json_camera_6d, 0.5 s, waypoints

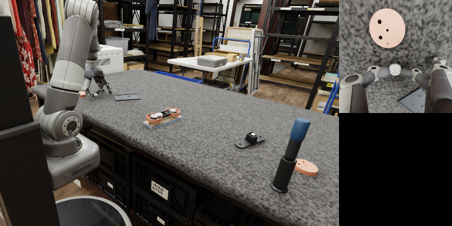R -440 -109 1213, -6 91 40, 41 -34 84, 24, tips 0 -26 158, 30 104 173, 0 22 159, -30 102 173. Base. Camera 427, 7 -92 -40
{"arm": {"position": [-0.440, -0.109, 1.213], "rotation": [-0.909, -0.218, 0.354, 0.411, -0.344, 0.844], "gripper": 0.024, "thumb": [0.000, -0.026, 0.158], "index": [0.030, 0.104, 0.173], "middle": [0.000, 0.022, 0.159], "ring": [-0.030, 0.102, 0.173]}, "base": [0.000, 0.000, 0.000]}

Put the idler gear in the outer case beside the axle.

{"arm": {"position": [-0.375, -0.139, 1.163], "rotation": [-0.779, -0.262, 0.570, 0.625, -0.259, 0.736], "gripper": 0.009, "thumb": [0.000, -0.017, 0.154], "index": [0.030, 0.108, 0.170], "middle": [0.000, 0.009, 0.153], "ring": [-0.030, 0.094, 0.176]}, "base": [0.000, 0.000, 0.000]}
